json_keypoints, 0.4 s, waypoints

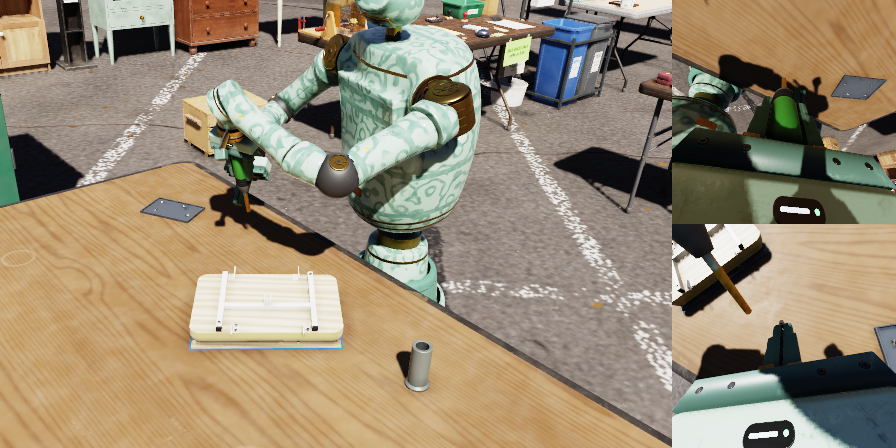R 437 -107 95, 47 56 -68, 72 -69 -7, 2. L 467 -5 221, -24 -28 -93, 62 -78 8, 33. Base. Camera 963 1350 849, -43 -77 -47, -89 46 6
{"right": {"points": [380.4, -174.6, 176.9, 429.5, -99.9, 96.2, 445.1, -114.8, 94.7]}, "left": {"points": [495.9, 28.9, 332.5, 483.6, -26.1, 223.3, 450.7, 15.6, 219.0]}, "base": [0.0, 0.0, 0.000]}

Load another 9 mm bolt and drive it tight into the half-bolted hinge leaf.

{"right": {"points": [373.8, -131.6, 160.5, 424.0, -56.9, 80.5, 439.3, -69.8, 80.5]}, "left": {"points": [496.1, 29.3, 333.4, 480.6, -22.0, 223.8, 453.9, 12.0, 220.3]}, "base": [-0.1, -0.2, 0.000]}
